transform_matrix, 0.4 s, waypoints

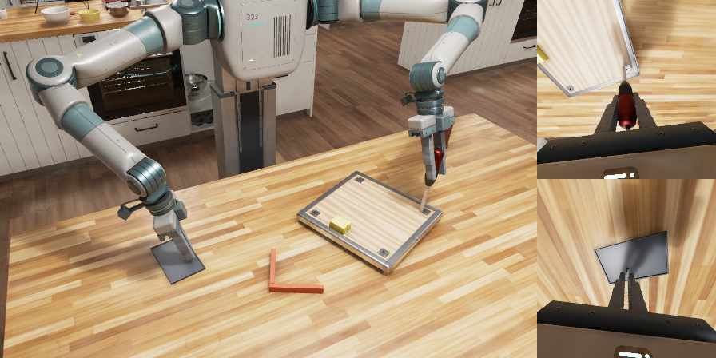R 532 -424 27, 8 25 -97, -97 26 -1, 8. L 677 241 179, 36 7 -93, -17 98 0, 32. Camera 1320 -555 820, -74 34 -58, 42 91 0
right matrix: -0.243 -0.967 0.079 0.532 -0.935 0.256 0.245 -0.424 -0.257 -0.014 -0.966 0.027; gripper: 0.008
left matrix: -0.918 -0.175 0.357 0.677 -0.162 0.985 0.065 0.241 -0.363 0.002 -0.932 0.179; gripper: 0.032

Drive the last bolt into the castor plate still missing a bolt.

right matrix: -0.301 -0.949 0.090 0.532 -0.909 0.314 0.273 -0.425 -0.288 0.000 -0.958 0.018; gripper: 0.009
left matrix: -0.916 -0.175 0.361 0.677 -0.164 0.985 0.060 0.241 -0.366 -0.004 -0.931 0.177; gripper: 0.023
